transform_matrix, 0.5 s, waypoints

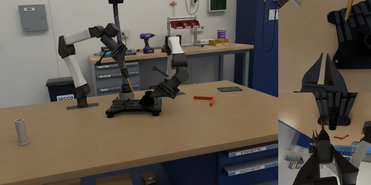R 251 -56 1025, 42 58 -70, -91 30 -29, 37. L 421 65 881, -2 -72 -70, -75 48 -47, 12. Camera 1686 -300 1251, -94 22 -26, 24 97 -6
right matrix: -0.043 -0.908 0.418 0.251 -0.757 0.303 0.579 -0.056 -0.652 -0.291 -0.701 1.025; gripper: 0.037
left matrix: -0.667 -0.745 -0.024 0.421 -0.507 0.477 -0.718 0.065 0.547 -0.467 -0.695 0.881; gripper: 0.012

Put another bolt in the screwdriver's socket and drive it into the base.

right matrix: -0.337 -0.920 0.197 0.178 -0.829 0.390 0.402 -0.070 -0.446 -0.028 -0.894 1.012; gripper: 0.027
left matrix: -0.766 -0.628 0.138 0.456 -0.559 0.544 -0.626 0.167 0.318 -0.557 -0.768 0.860
